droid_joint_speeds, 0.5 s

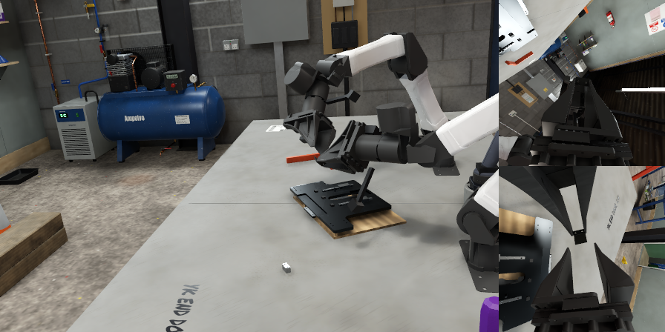R joints 38 29 71 39 61 82, 397 121 199, 15 74 -66, 48 53 70, 42. L joints 22 -34 159 -29 76 -46, 382 162 175, 81 -58 -10, 47 54 70, 23. Camera 276 1222 540, 25 -91 -32, -97 -23 -10

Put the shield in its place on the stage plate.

[0.04, 0.11, -0.04, -0.02, 0.00, 0.00, 0.43, 0.00, 0.00, 0.00, 0.00, 0.00, 0.00, 0.75]
